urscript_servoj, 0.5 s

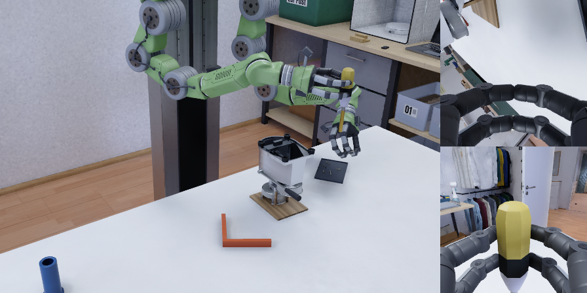R joints -20 -30 86 61 43 -41 71, 622 81 1141, 79 61 -8, 61 -79 0, 26, tips 18 -21 146, 18 22 146, -18 21 146, -18 -21 146. L joints 19 -12 38 80 79 -93 -69, 583 167 882, 59 -60 -53, 9 71 -70, 0, tips 18 6 129, 18 -6 129, -18 -7 130, -18 7 130. Torso joints 683. Base. Camera 1478 -949 1597, -73 51 -45, 57 82 1
servoj([-0.3478, -0.5293, 1.4972, 1.0593, 0.7492, -0.7091, 1.2462]) # right
rq_move(202) # right
set_thumb([0.018, -0.021, 0.146]) # right
set_index([0.018, 0.022, 0.146]) # right
set_middle([-0.018, 0.021, 0.146]) # right
set_ring([-0.018, -0.021, 0.146]) # right
servoj([0.3326, -0.2174, 0.6612, 1.3991, 1.3851, -1.6207, -1.2120]) # left
rq_move(255) # left
set_thumb([0.018, 0.006, 0.129]) # left
set_index([0.018, -0.006, 0.129]) # left
set_middle([-0.018, -0.007, 0.130]) # left
set_ring([-0.018, 0.007, 0.130]) # left
set_torso([0.683])
set_base([0.000, 0.000, 0.0000])

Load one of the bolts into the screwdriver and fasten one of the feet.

servoj([-0.3655, -0.5273, 1.4884, 1.0578, 0.7349, -0.6847, 1.2442]) # right
rq_move(231) # right
set_thumb([0.018, 0.011, 0.129]) # right
set_index([0.019, -0.024, 0.117]) # right
set_middle([-0.017, -0.025, 0.117]) # right
set_ring([-0.017, 0.023, 0.118]) # right
servoj([0.3208, -0.0845, 0.4955, 1.3366, 1.6810, -1.5467, -1.8939]) # left
set_thumb([0.018, 0.001, 0.127]) # left
set_index([0.018, 0.002, 0.124]) # left
set_middle([-0.018, 0.002, 0.124]) # left
set_ring([-0.018, -0.002, 0.124]) # left
set_base([0.000, 0.000, 0.0003])
